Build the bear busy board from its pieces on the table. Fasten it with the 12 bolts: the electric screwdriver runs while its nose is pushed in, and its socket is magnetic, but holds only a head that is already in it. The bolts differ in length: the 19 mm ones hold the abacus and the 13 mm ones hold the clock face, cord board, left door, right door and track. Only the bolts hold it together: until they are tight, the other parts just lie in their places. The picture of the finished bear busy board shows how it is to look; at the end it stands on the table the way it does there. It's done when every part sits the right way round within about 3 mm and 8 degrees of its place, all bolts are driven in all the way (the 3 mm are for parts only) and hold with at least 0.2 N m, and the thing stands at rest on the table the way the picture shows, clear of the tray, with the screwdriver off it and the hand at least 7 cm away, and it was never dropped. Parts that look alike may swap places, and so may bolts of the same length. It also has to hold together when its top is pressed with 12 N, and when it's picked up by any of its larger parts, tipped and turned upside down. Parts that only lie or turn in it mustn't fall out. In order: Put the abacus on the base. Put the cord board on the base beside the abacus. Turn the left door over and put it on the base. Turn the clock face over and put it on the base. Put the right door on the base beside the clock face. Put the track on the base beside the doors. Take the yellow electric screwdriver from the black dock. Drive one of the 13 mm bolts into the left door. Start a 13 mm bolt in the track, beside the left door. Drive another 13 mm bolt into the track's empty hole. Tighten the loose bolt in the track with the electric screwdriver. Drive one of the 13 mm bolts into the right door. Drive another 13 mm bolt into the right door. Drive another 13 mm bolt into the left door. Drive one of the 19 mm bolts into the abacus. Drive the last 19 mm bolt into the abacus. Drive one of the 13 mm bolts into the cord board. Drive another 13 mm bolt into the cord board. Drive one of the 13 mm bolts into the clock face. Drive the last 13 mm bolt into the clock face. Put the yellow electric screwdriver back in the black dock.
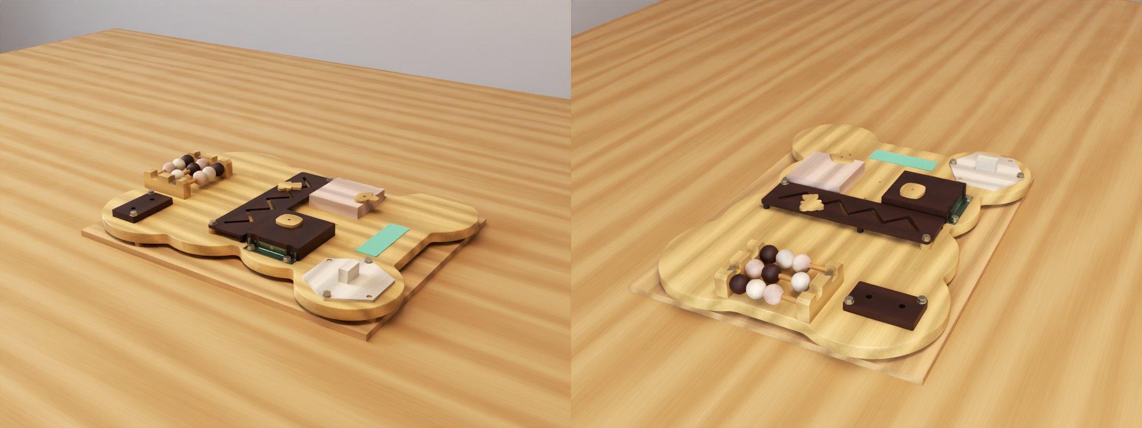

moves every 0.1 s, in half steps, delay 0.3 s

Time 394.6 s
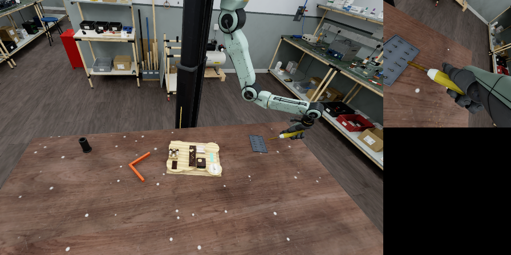C542 R675692430504588453523545587000t578615595i528548595m507541576r486539565e601635479

hold
Rm500502495
hold
Rr499504496
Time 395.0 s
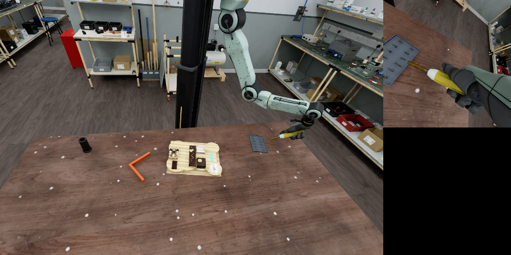C542 R675692430504588453523545587000t579615595i528547594m507541575r486539565e601635479

hold
Ri500499496
Rr498504496
Rm499502495
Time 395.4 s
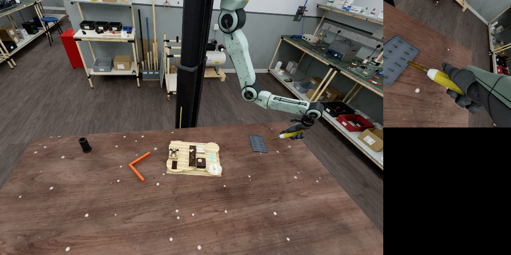C542 R675692430504588453523545587000t579615595i528547594m508540574r486538564e601635479

hold
hold
R498498501501500502500i500499496
R489504506501502506500m499503495
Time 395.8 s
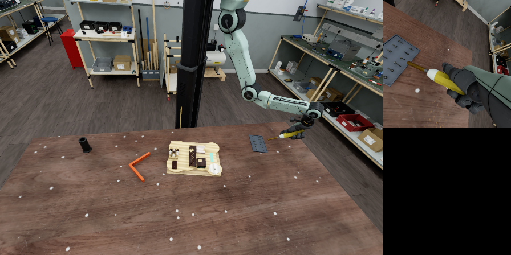C542 R675692430504588453523545587000t579615595i528546593m507540573r486538563e601635479

R477512513499504510500
R463520520495506516500r499504496
R454524525494506519500
R460530522495506516500
